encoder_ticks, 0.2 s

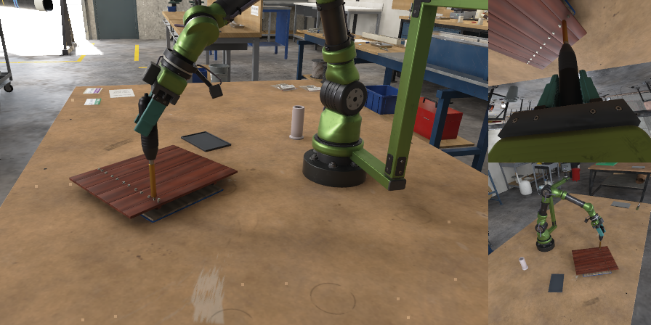R joints -15 14 5 104 -33 38 25, 486 122 206, 54 -1 -84, 0 100 -2, 38. Camera 472 911 459, -22 -89 -40, -97 23 2
1880,2208,2103,3230,1678,2485,2328,38

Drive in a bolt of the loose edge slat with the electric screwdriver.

1880,2212,2102,3236,1678,2473,2336,0
